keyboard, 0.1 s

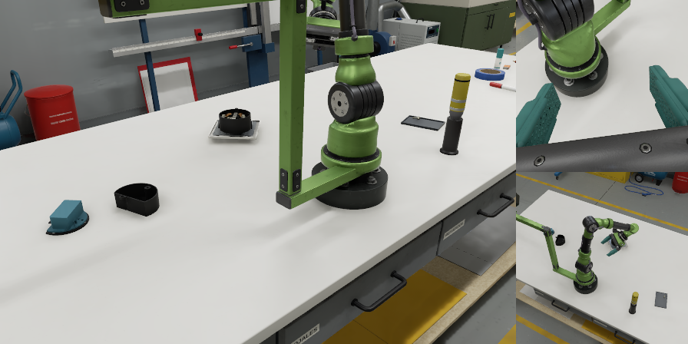R 149 256 1097, -9 60 -79, -99 -14 1, 94. Camera 1269, -1 44 90, 100 2 0

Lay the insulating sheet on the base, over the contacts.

> a22 f3 s6 k1
